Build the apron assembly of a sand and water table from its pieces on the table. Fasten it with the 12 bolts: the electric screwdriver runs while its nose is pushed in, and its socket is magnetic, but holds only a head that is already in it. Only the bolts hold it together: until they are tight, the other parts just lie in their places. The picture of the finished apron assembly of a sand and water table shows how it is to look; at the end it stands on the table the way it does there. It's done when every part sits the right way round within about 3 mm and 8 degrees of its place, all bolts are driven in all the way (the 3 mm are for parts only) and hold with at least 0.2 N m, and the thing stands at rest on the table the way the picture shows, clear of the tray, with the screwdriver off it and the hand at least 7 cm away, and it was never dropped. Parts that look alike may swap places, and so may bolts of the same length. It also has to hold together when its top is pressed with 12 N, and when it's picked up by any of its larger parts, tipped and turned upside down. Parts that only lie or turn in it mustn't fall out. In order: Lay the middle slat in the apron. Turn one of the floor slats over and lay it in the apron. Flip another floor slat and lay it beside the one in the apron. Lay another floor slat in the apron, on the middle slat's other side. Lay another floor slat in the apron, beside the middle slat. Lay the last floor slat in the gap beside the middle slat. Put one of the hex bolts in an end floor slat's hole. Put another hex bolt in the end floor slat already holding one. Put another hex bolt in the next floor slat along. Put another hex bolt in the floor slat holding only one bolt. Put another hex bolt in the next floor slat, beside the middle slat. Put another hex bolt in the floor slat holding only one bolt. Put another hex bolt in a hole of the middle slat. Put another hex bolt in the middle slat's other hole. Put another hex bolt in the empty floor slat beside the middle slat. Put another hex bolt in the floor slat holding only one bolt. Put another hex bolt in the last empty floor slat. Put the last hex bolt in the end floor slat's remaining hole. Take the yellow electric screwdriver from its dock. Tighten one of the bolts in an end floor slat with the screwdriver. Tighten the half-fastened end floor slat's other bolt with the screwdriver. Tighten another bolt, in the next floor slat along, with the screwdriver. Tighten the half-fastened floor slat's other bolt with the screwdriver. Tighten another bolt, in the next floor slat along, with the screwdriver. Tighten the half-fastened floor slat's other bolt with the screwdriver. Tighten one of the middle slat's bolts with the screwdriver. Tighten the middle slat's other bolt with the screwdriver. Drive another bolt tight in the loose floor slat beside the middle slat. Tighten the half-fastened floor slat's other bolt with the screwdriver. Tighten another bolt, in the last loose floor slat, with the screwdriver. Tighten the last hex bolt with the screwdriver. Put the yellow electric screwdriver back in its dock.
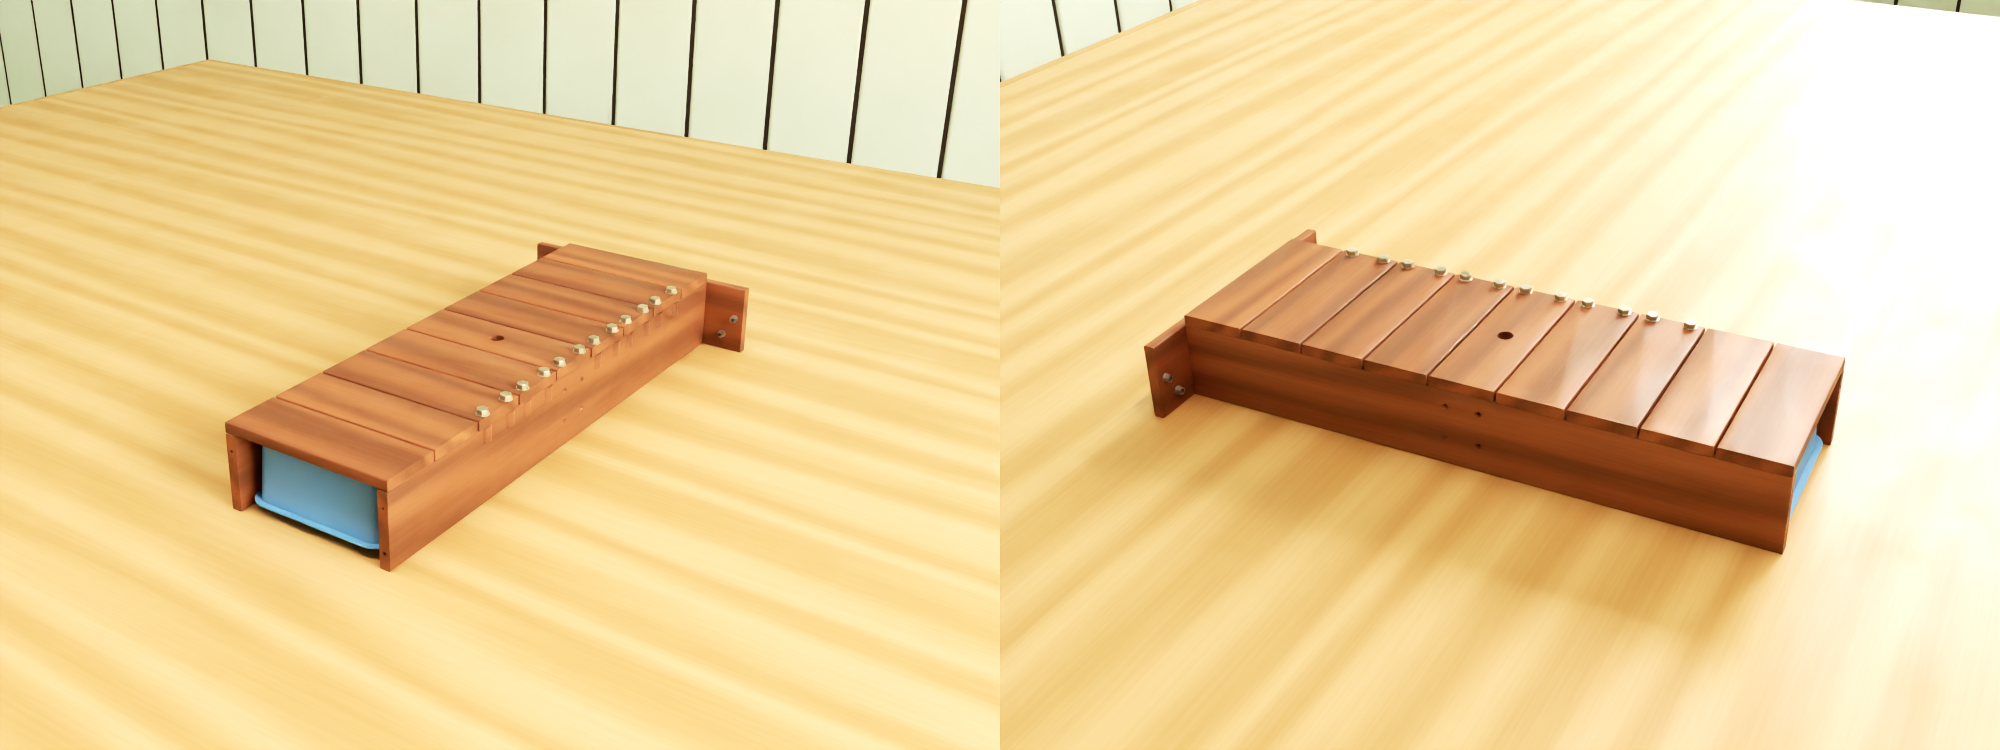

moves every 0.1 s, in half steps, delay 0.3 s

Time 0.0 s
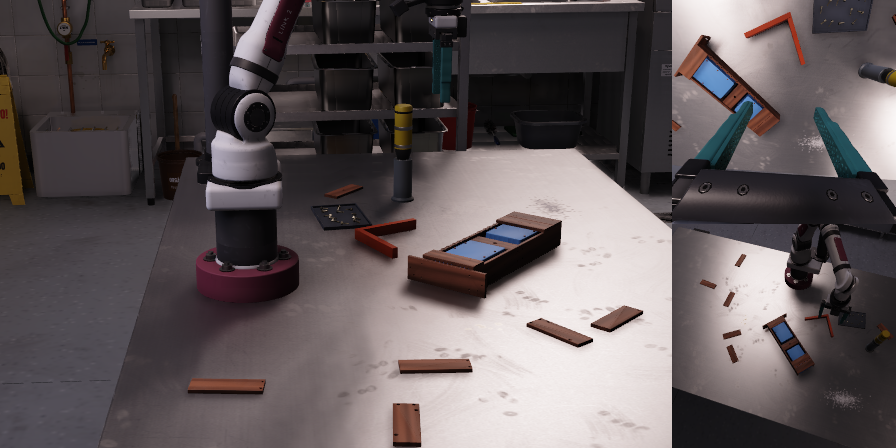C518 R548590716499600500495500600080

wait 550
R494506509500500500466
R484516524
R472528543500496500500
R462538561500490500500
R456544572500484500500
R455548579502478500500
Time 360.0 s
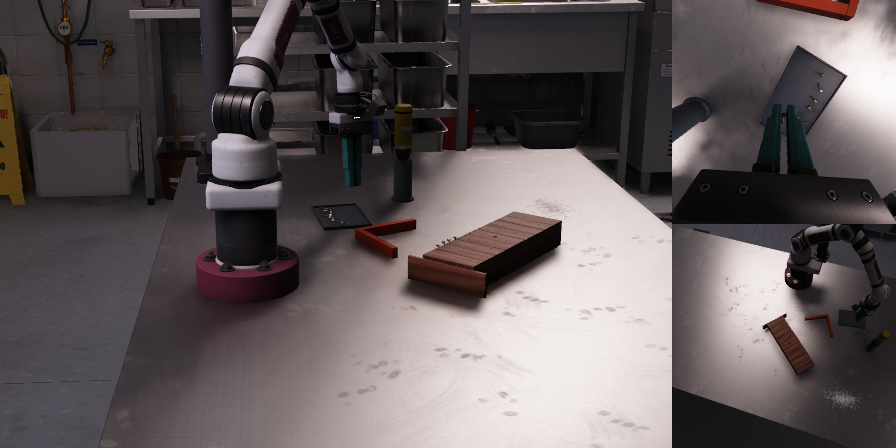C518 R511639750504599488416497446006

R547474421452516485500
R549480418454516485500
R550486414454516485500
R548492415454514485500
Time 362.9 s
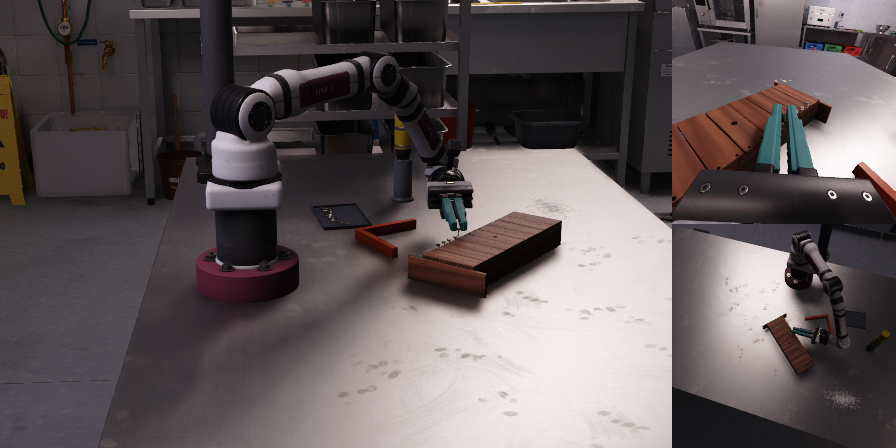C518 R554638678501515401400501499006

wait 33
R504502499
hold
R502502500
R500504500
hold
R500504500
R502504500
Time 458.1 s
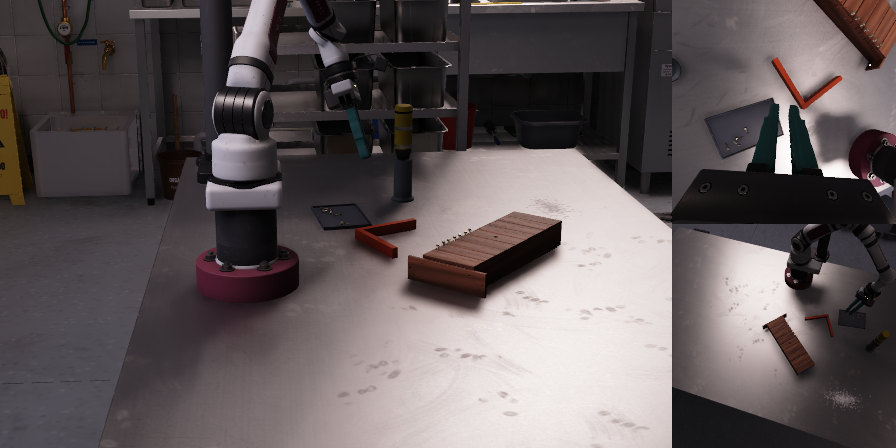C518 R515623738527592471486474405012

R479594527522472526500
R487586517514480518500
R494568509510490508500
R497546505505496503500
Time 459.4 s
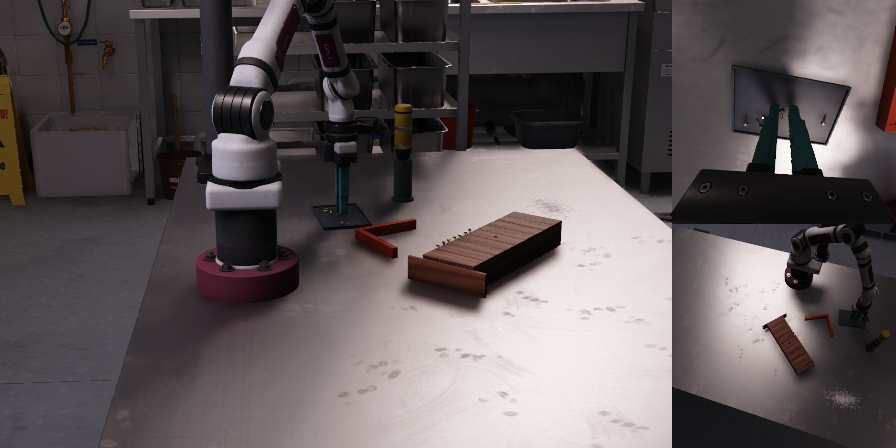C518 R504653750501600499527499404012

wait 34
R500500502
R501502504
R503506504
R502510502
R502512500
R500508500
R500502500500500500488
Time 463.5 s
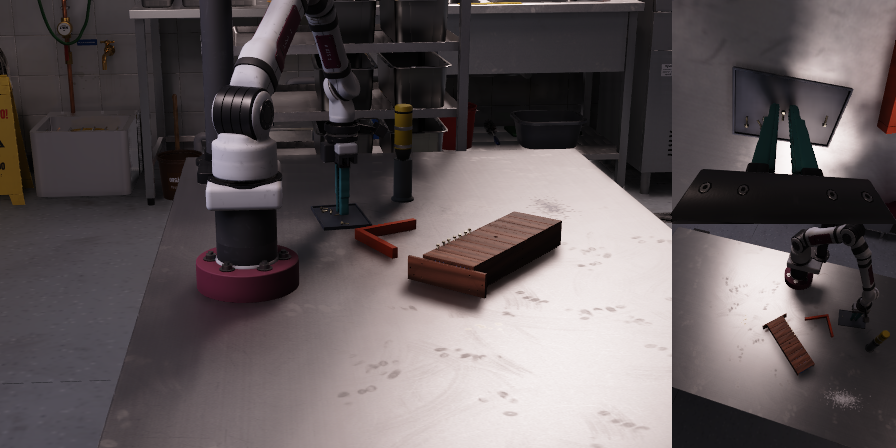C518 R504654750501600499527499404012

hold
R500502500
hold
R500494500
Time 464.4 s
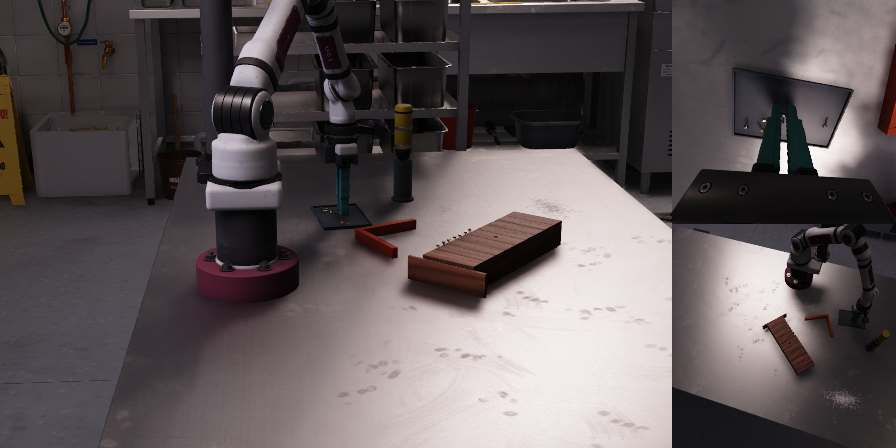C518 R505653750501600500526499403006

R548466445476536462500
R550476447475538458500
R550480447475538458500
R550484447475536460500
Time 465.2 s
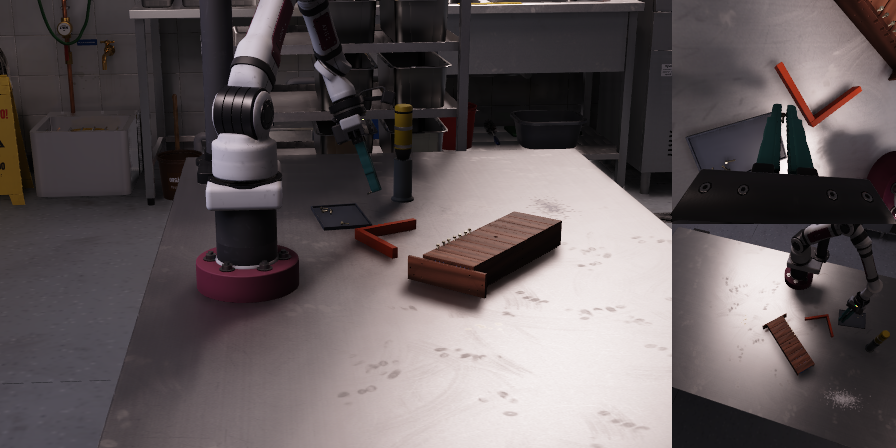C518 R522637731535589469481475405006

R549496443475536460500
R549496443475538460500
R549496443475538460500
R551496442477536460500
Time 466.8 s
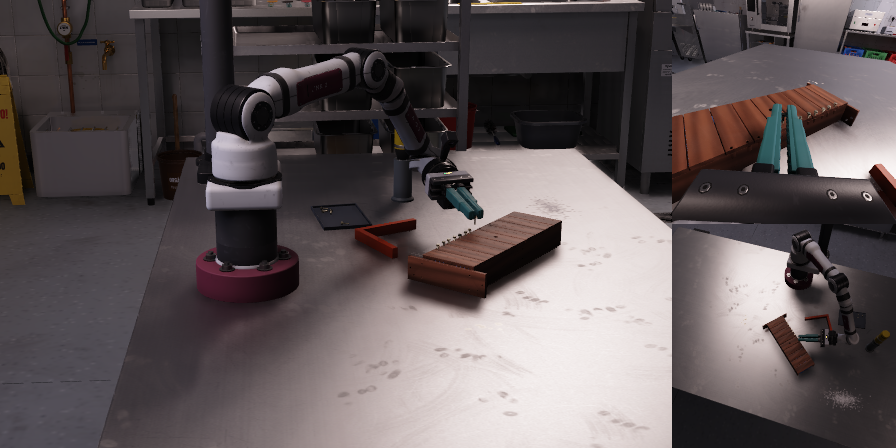C518 R563637689527515405404501473006

hold
hold
hold
hold
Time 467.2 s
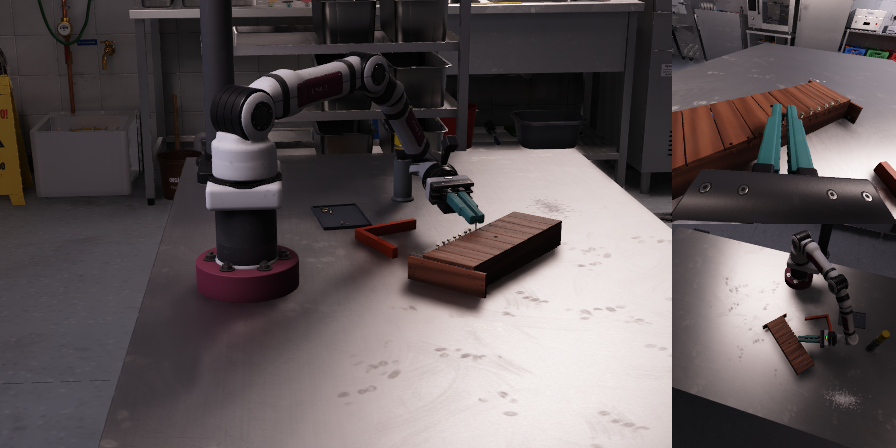C518 R563639689527516405404501472006

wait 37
R502502500
hold
R502504500
hold
R500504500
R500504500
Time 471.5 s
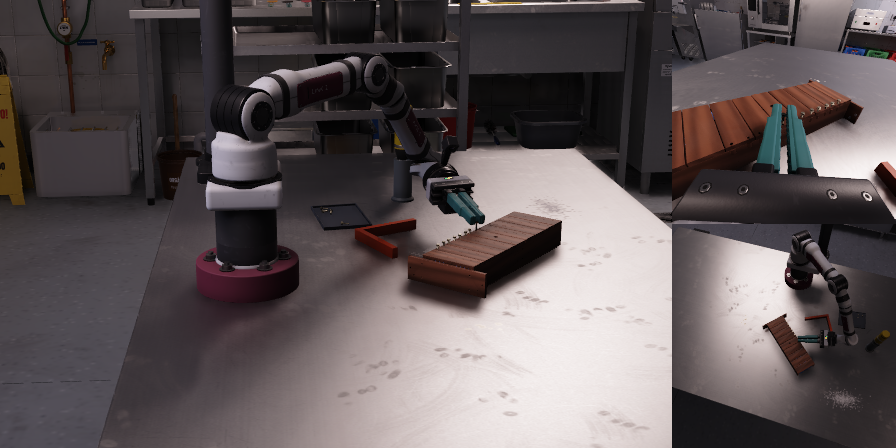C518 R563639689527516405404501473006

R500504500
hold
hold
hold
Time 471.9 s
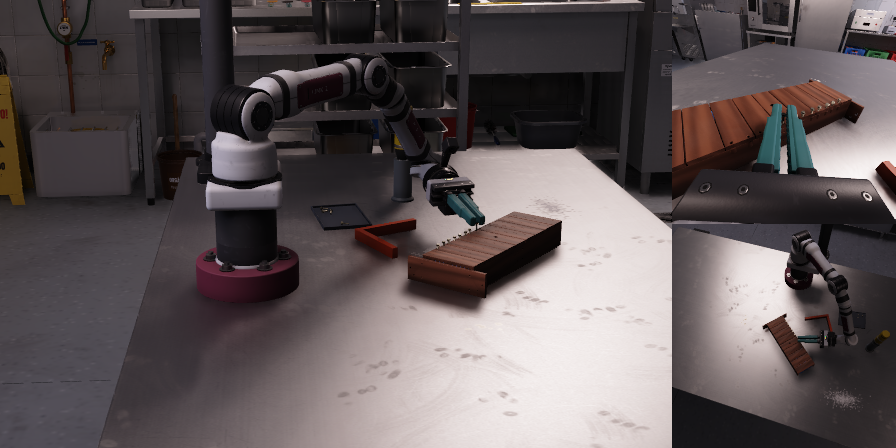C518 R563639689527515405404501473006

hold
hold
hold
hold
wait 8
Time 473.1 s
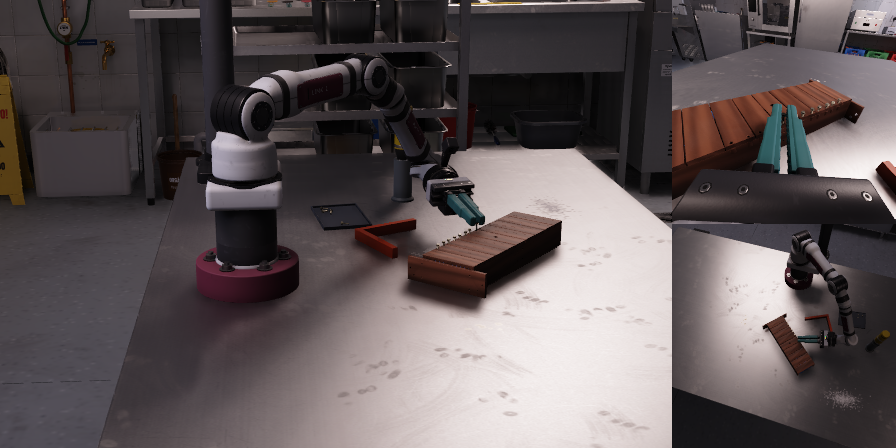C518 R563639689527515405404501472006

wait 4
R500502500
R500498500500500500500
hold
hold
R498500502
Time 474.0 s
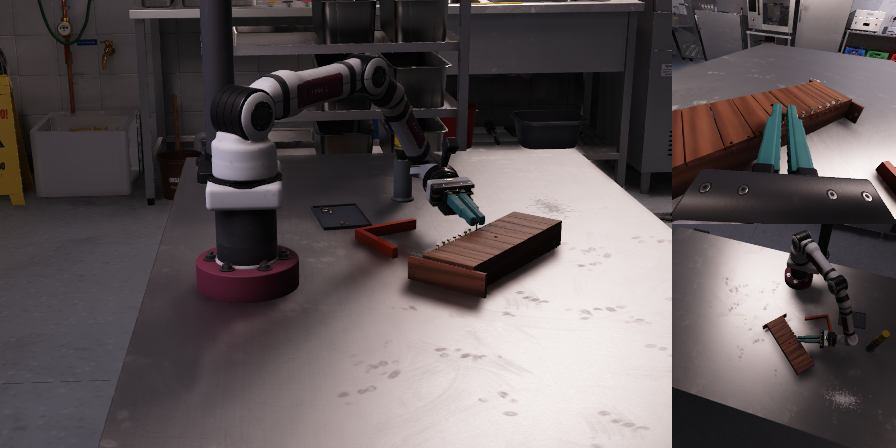C518 R563639689527515405404501472006

hold
R500502500
R500504500
R500504500
hold
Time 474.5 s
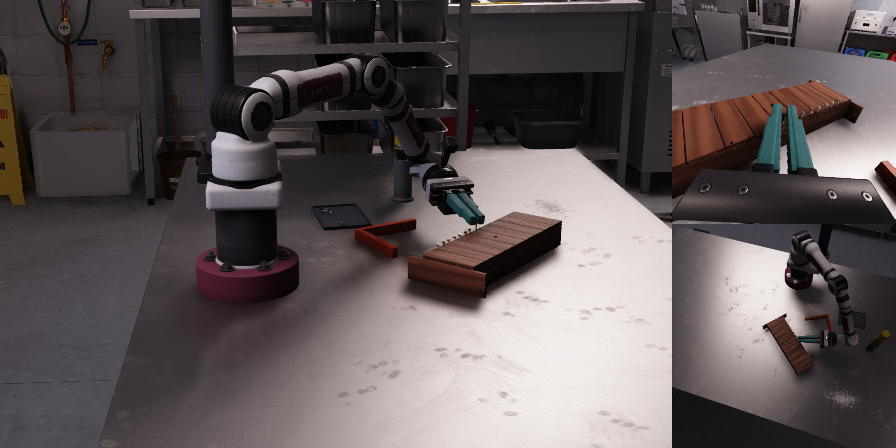C518 R563639689527515405404501472006

hold
hold
hold
hold
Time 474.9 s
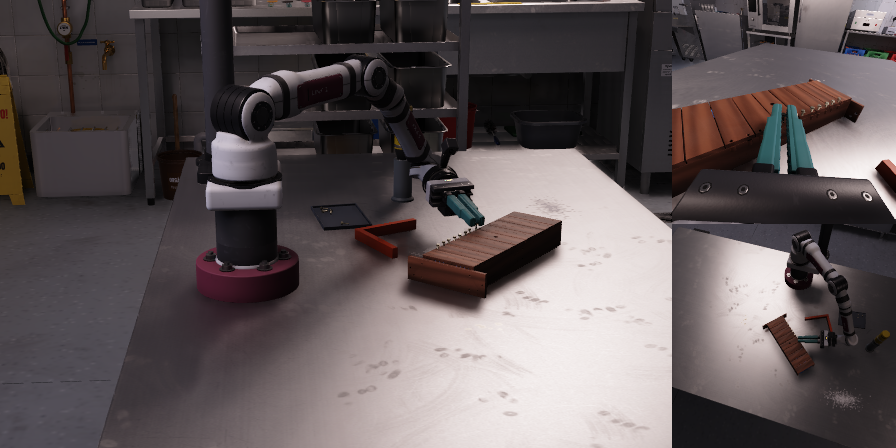C518 R563640689527515405404501472006

hold
hold
hold
hold
hold
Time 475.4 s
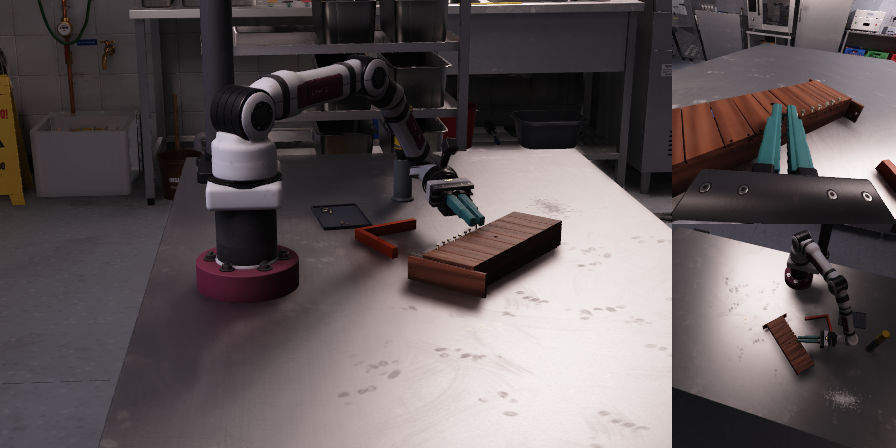C518 R563640689527515405404501472006

hold
hold
hold
hold
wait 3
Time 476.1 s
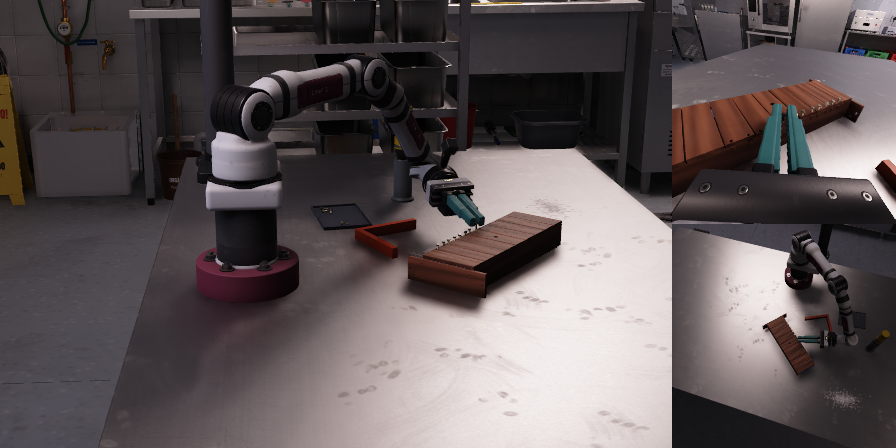C518 R563640689527515405404501472006

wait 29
R500502500
R500506500
R500506500
R498504500500500500515
R498504498500500500506
hold
hold
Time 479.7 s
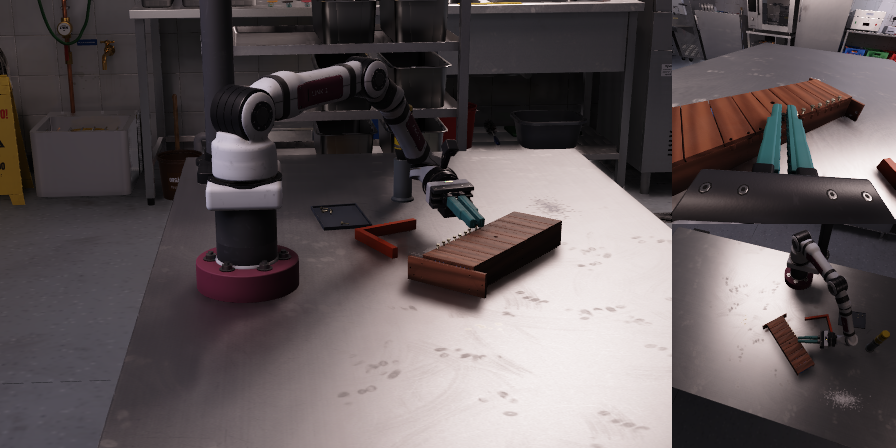C518 R563641689527515405404501473006

hold
R498488502
R497470505502500498500
R481464516507502494500
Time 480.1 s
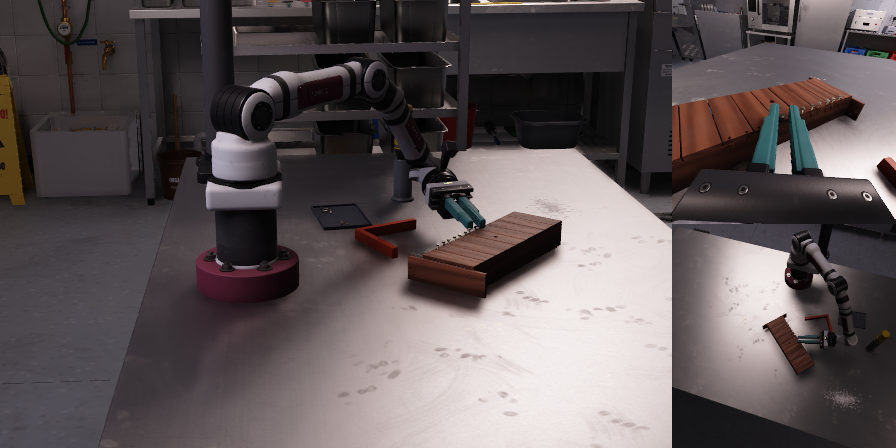C518 R563641689527515405404501473012

R456474534516504489500
R440484547530508477500
R437492550542512467500
R440498547550518463500
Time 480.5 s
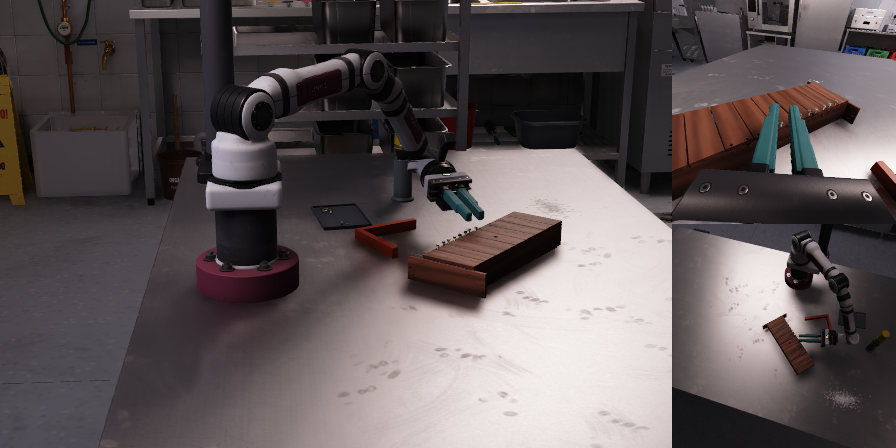C518 R561637690527516405404503473012

R444500544554524464500
R448500543554528464500
R448502543554530466500
R448504543553534469500
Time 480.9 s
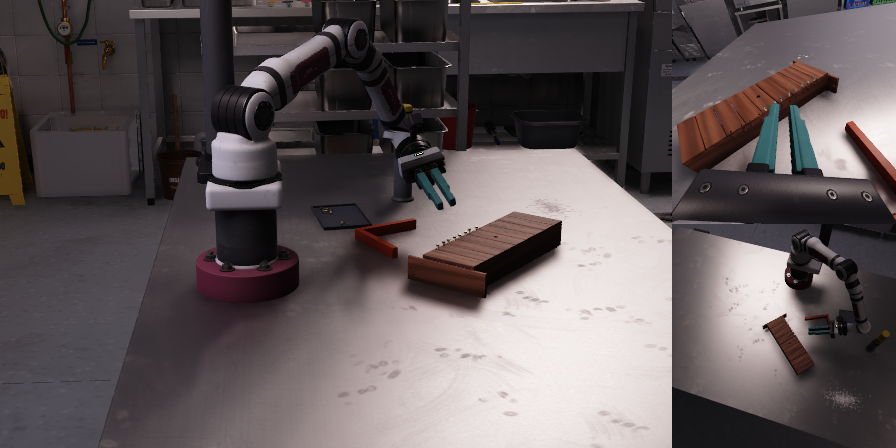C518 R549634699527536411406528483012

R448504543551538471500
R446506544552540475500
R446508544550542477500
R446508544551546479500
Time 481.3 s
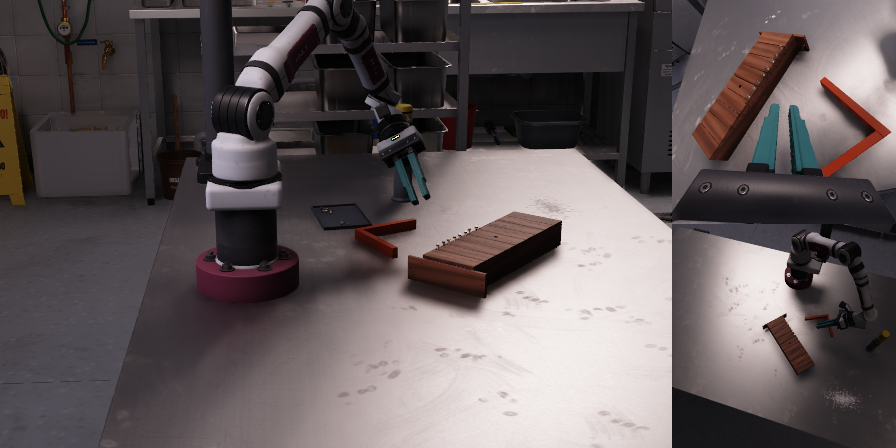C518 R538635707522562424415550516012

R446508544550548484500
R446508544549548488500
R448510543547550490500
R448512543545552493500
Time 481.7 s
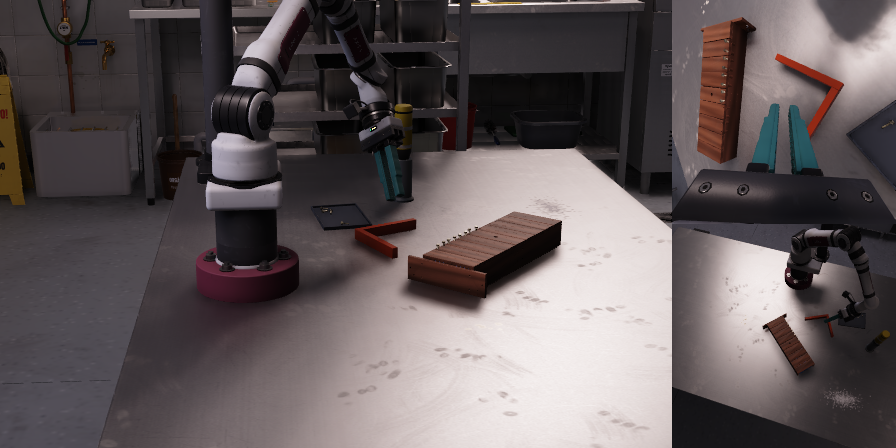C518 R527636715516582445435551556012

R450516543544554497500
R448524545545554501500
R444534546542554506500
R451542541534542505500
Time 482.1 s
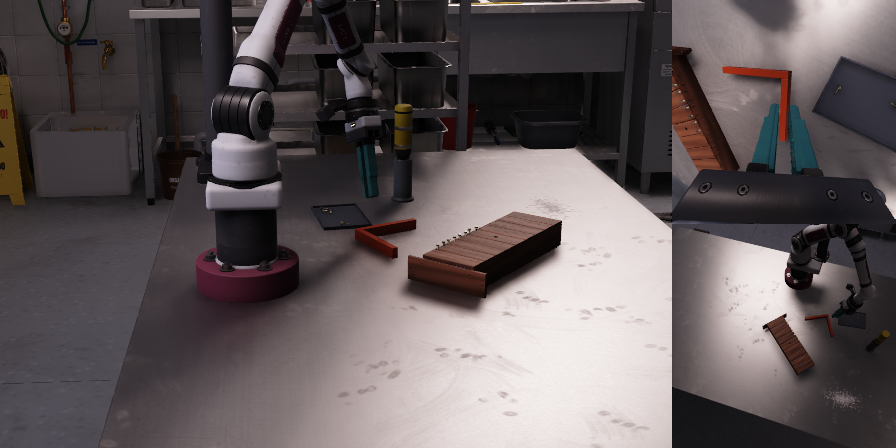C518 R516638724509595470463531588012

R467550527521528504500
R481548516513514503500
R491538506
R496522501
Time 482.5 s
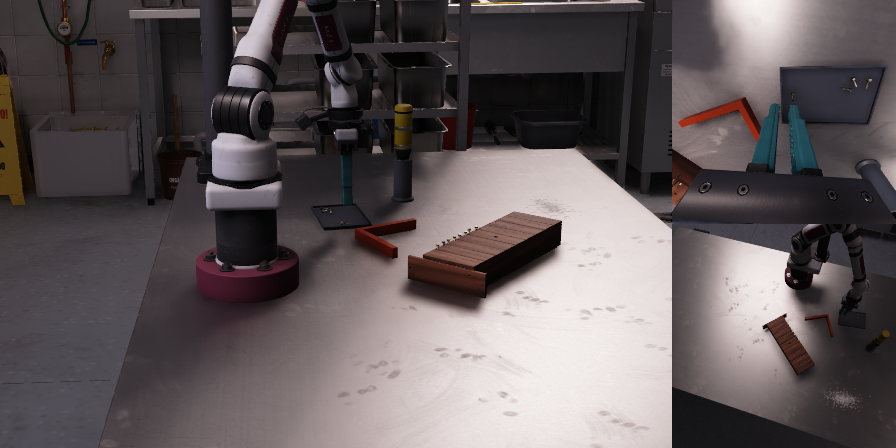C518 R505645732501600495496505600012

hold
hold
hold
hold
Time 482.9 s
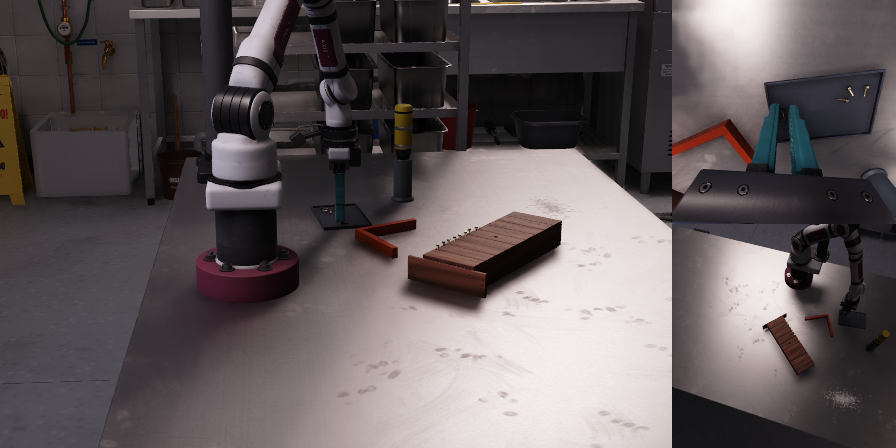C518 R502653734500600500502500600012

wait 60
R500502500500498500500
R500504500500488500500
R500504498500482500500
R500504498
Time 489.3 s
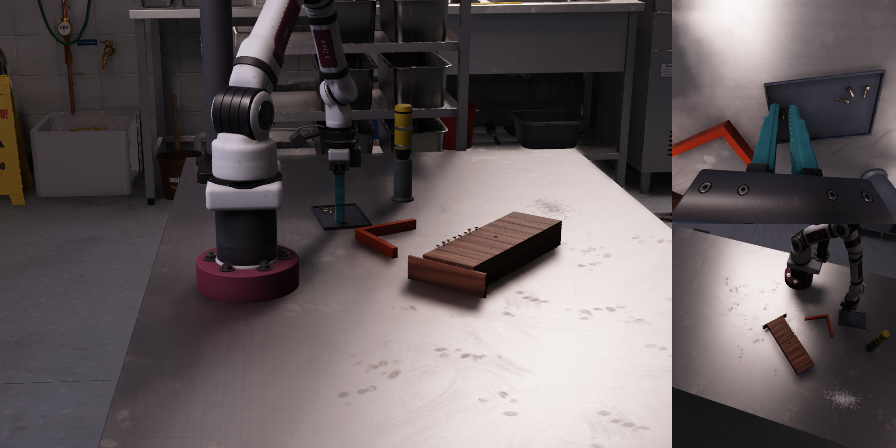C518 R502653734499600501502499600012

R500504500
R500502502
R499500504
R498502502
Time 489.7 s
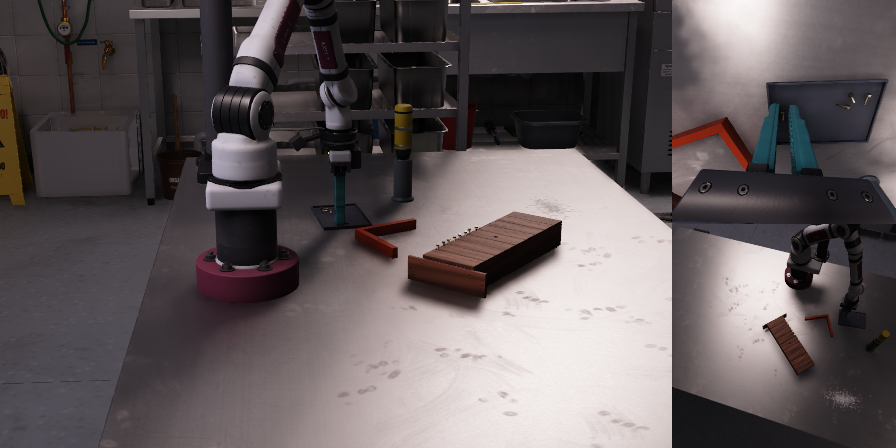C518 R502654734499600501494499600012

R498506500
R500508500
R500506500
R500504500
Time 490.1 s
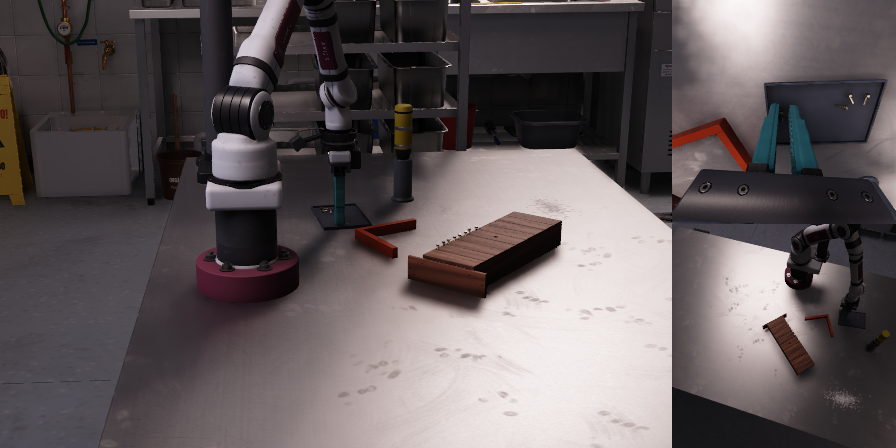C518 R502654734499600501494499600012

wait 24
R500502500500500500488
hold
hold
hold
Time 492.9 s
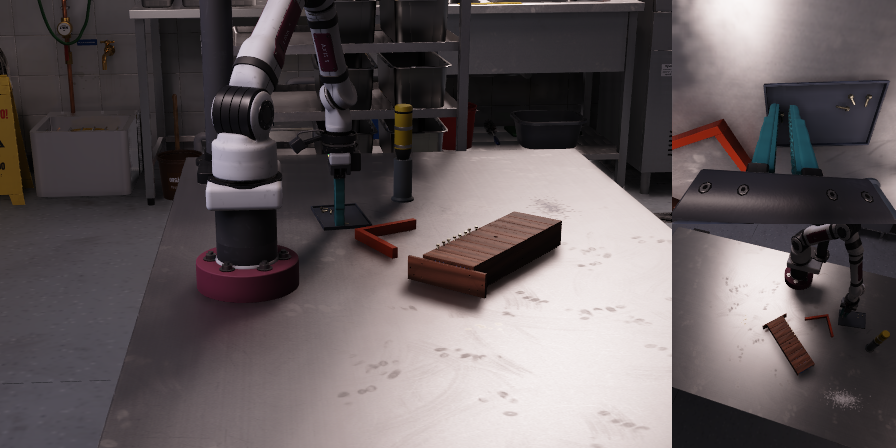C518 R502655734499600501494499600012

R500500498
R502482498
R504458499498498502500
R509430496491490506500
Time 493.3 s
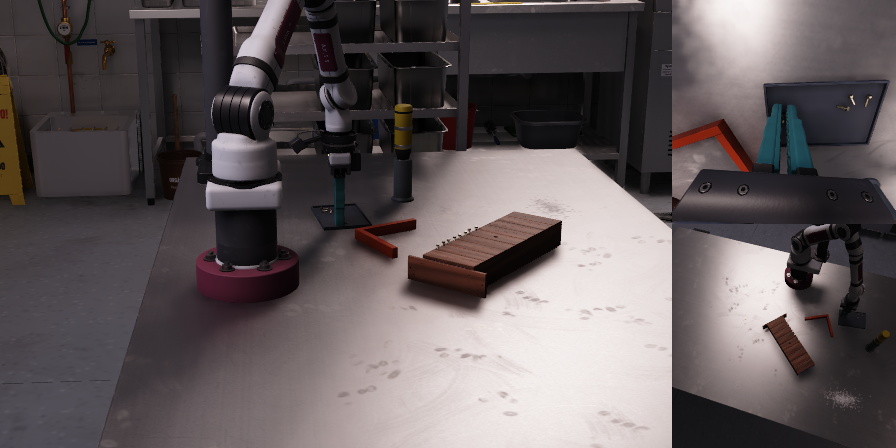C518 R502655735499600501494499600006

R515416493486484511500
R520414488479476517500
R525420483472470522500
R532428475466466525500
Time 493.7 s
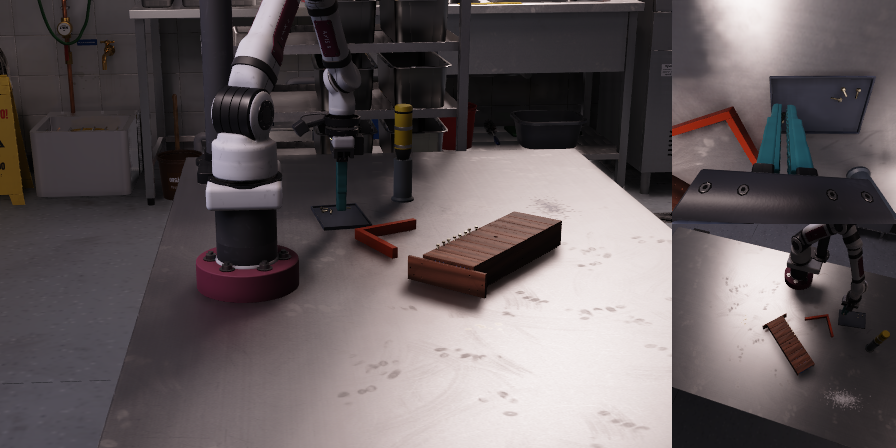C518 R503645734497600497490502599006

R536438468464464526500
R546448464464460526500
R555456460464460526500
R560466455464460526500
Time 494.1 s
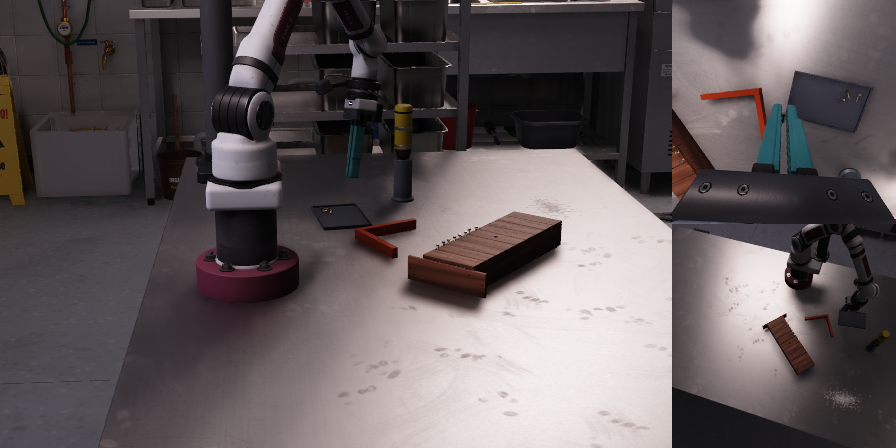C518 R509629730485596477468517593006

R564474452463460526500
R566482452463460526500
R568488451464460526500
R568494451464460526500
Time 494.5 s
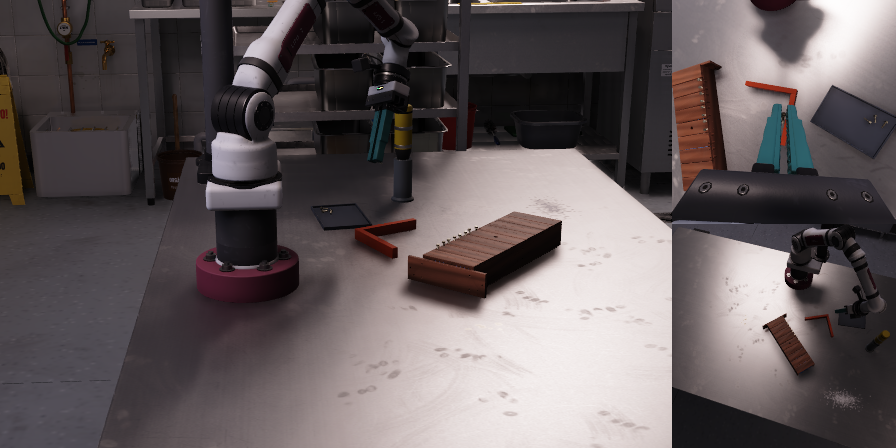C518 R520620722478584450440529574006

R568498451464460524500
R568502451464460524500
R568504451463460526500
R568508451463460528500
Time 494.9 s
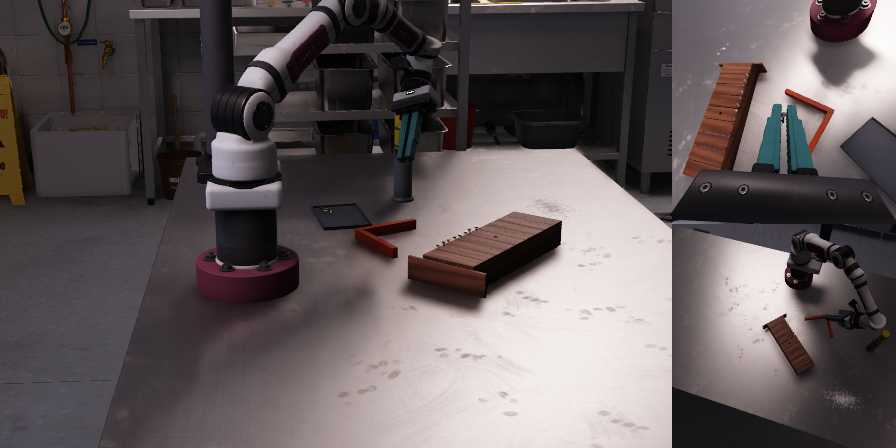C518 R534617713481564426418531548006

R570514451464460526500
R570522451464458526500
R568532453466460525500
R564548456470464523500
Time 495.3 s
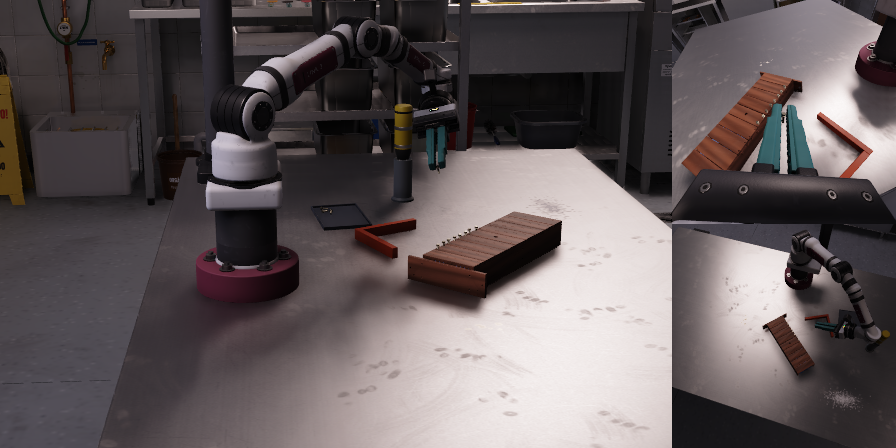C518 R548618703494541409404522517006

R557562462475470519500
R537566474484480513500
R520562488493488507500
R509548496
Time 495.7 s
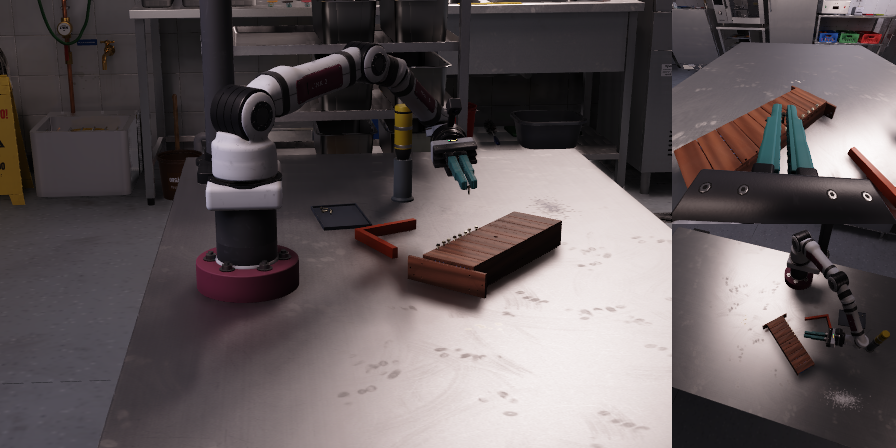C518 R561626694512520403401506489006

R504532499
R502516500
hold
hold
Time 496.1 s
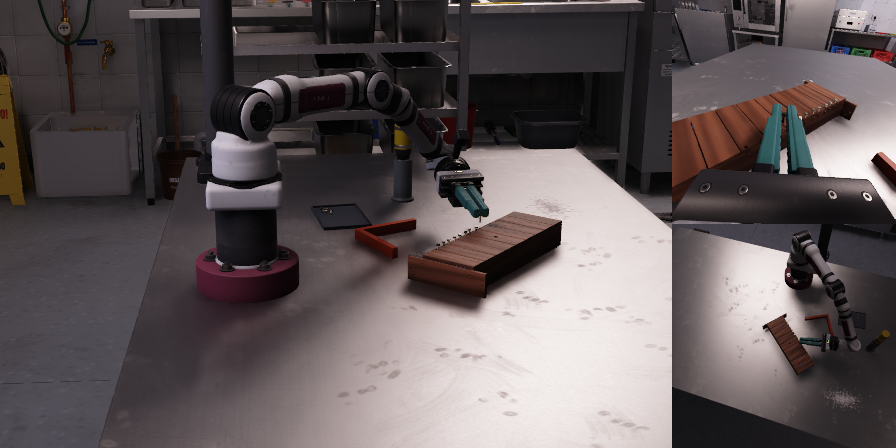C518 R565637691518515403402501482006

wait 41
R498502502
R498504502
hold
R500502500
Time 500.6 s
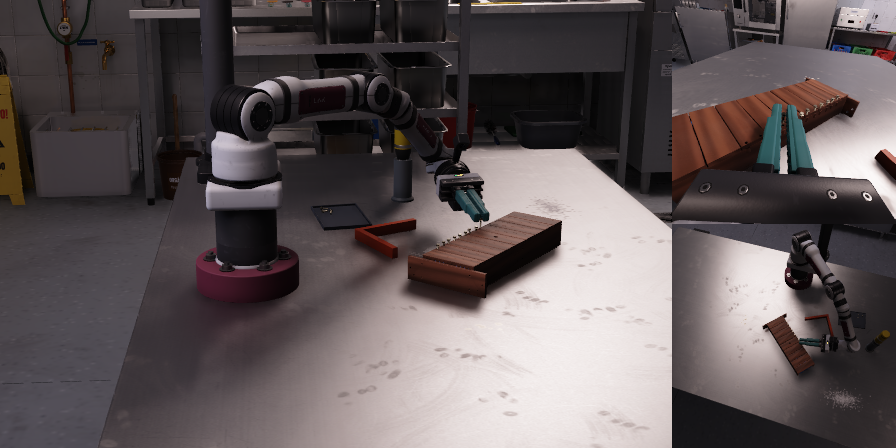C518 R565639691519516403402501481006

R500502500
R500504500
R500504500
R500504500
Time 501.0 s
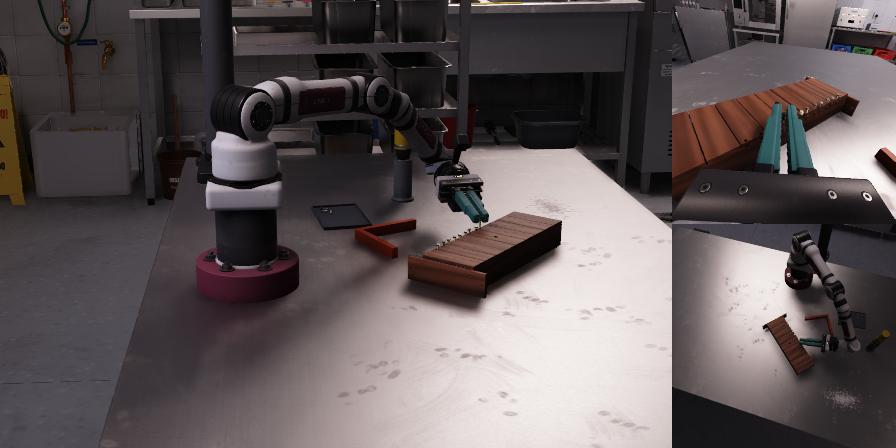C518 R565639692519516403402501481006

hold
hold
hold
hold
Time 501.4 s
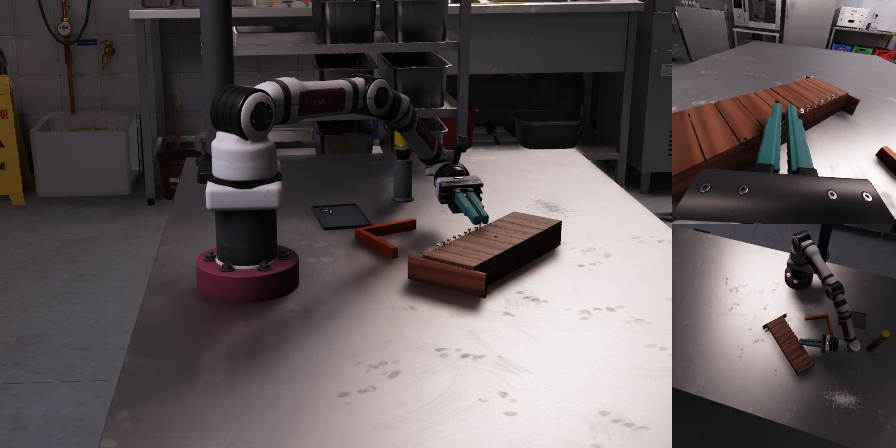C518 R565640692518516403402501481006

hold
hold
hold
hold
hold
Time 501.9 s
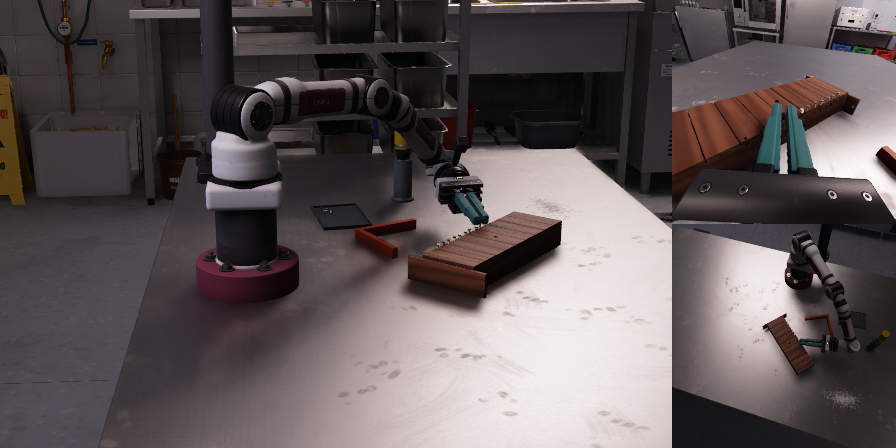C518 R565640692519516403402501481006

hold
hold
hold
hold
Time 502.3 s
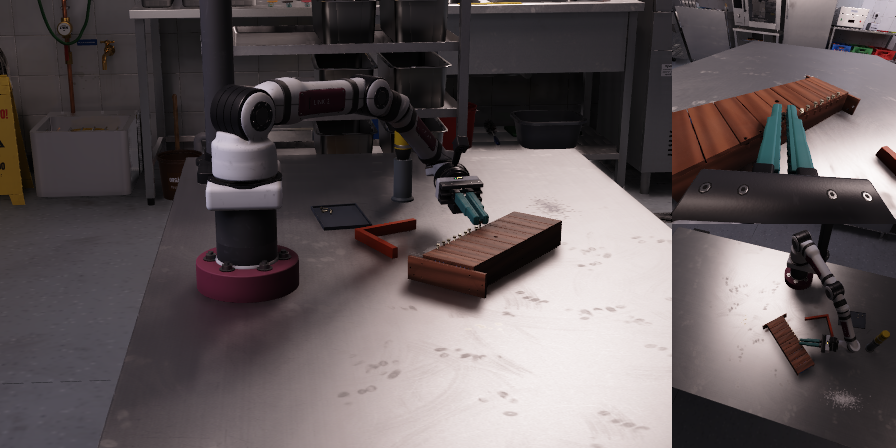C518 R565640692519516403402501481006

hold
hold
hold
hold
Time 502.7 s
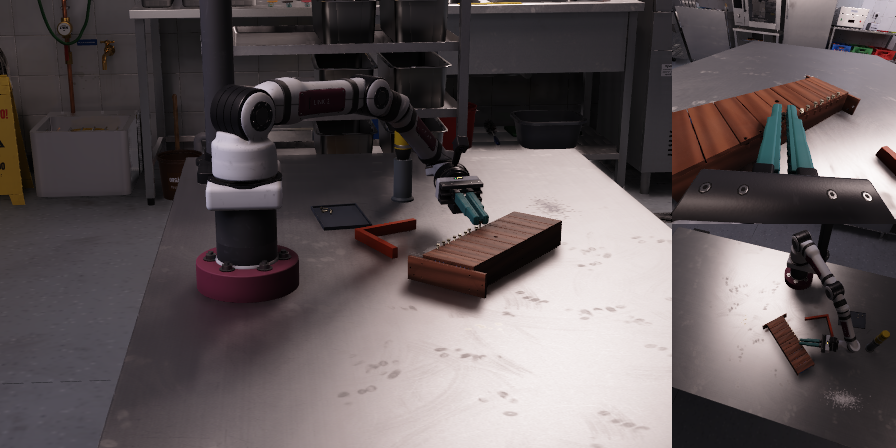C518 R565640692519516403402501481006

hold
hold
hold
hold
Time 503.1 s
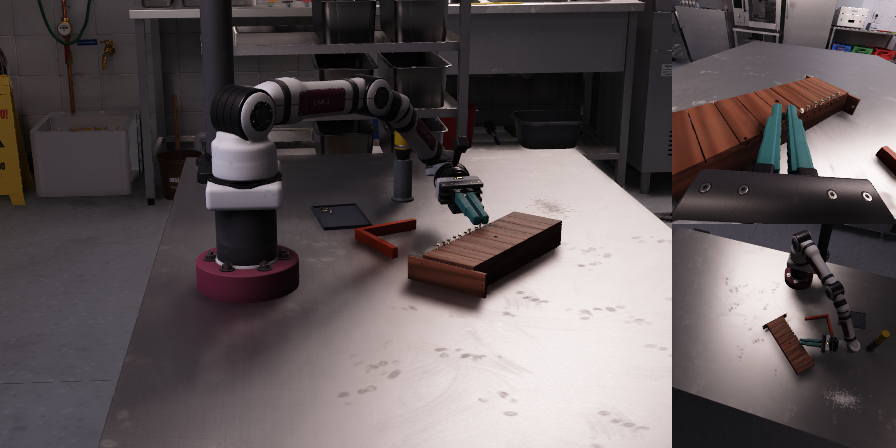C518 R565640692519516403402501481006

hold
hold
hold
hold
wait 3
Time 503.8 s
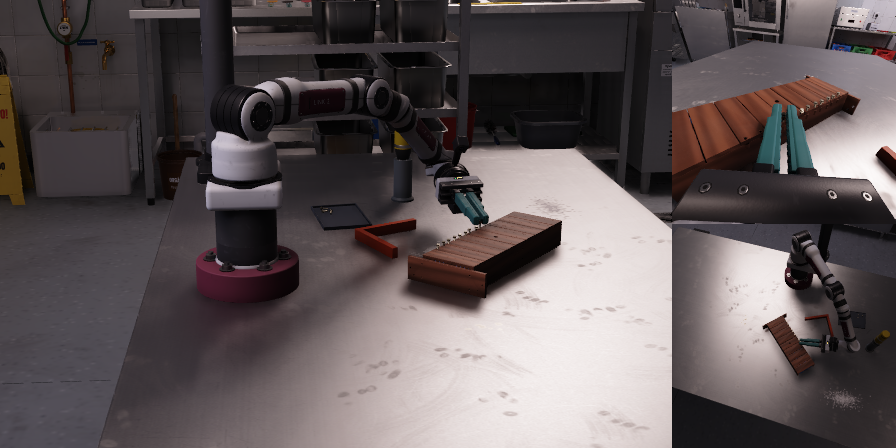C518 R565640692519516403402501481006

hold
hold
hold
hold
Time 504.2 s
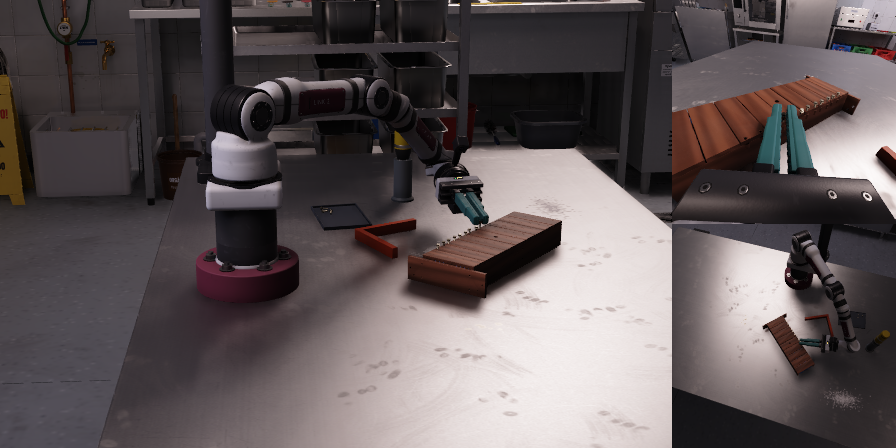C518 R565640692519516403402501481006

hold
hold
hold
hold
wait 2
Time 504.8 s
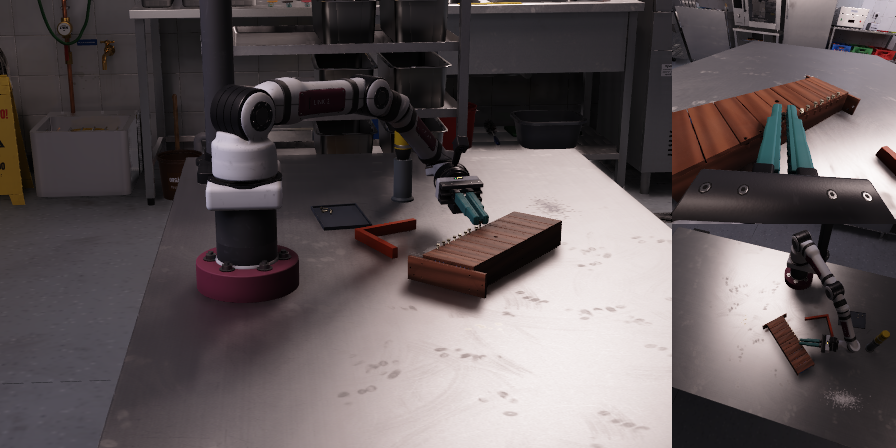C518 R565640692519516403402501481006

hold
hold
hold
hold
R500502500
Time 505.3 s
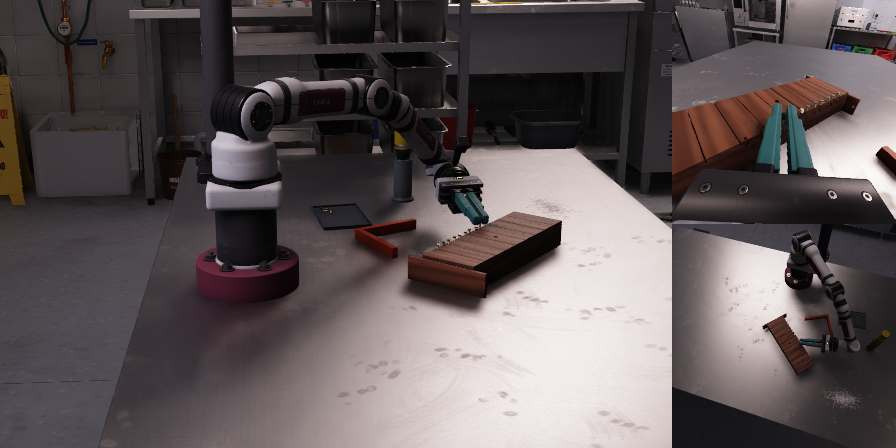C518 R565640692519516403402501481006

R500504498
R500506498
R500504500500500500514
R500502502500500500506
hold
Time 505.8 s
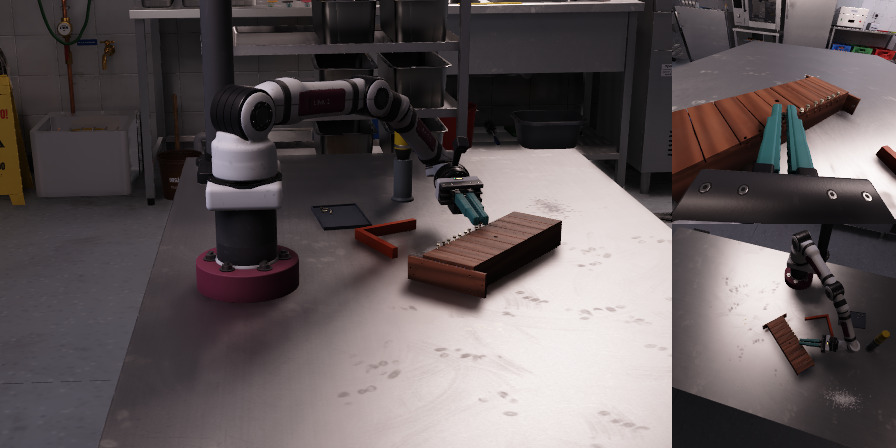C518 R565640692519516403402501481006

R500486500
R502464500500500500488
R499440504502500500500
R496420511506498501500
